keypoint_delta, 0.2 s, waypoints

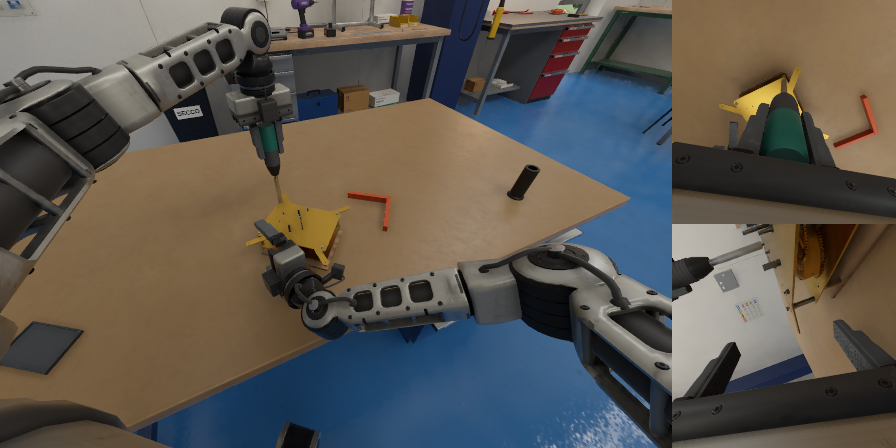R -142 405 333, -61 18 77, 5 98 -19, 107. L -145 278 509, 0 100 0, 82 0 57, 34. Base. Head 14 45. Camera 502, 0 71 71, 100 0 0

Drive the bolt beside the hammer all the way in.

R500500500 L500499500472501480528501519 B500500500
